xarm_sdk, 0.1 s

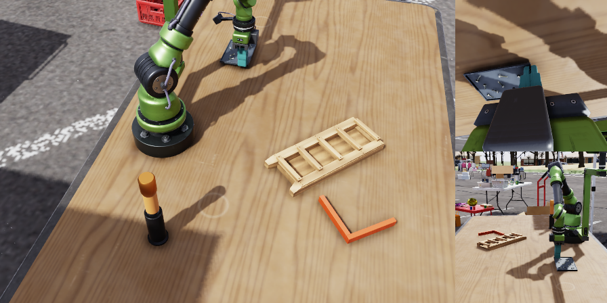R 144 359 28, 2 -4 -100, -1 -100 4, 3. Camera 374 -795 888, -16 65 -74, 97 24 1
arm.set_servo_cartesian([144.0, 359.1, 27.8, 177.4, -1.2, -0.3])
arm.set_gripper_position(25)

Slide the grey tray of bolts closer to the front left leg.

arm.set_servo_cartesian([165.9, 349.2, 28.8, 177.5, -1.7, 3.7])
arm.set_gripper_position(1)
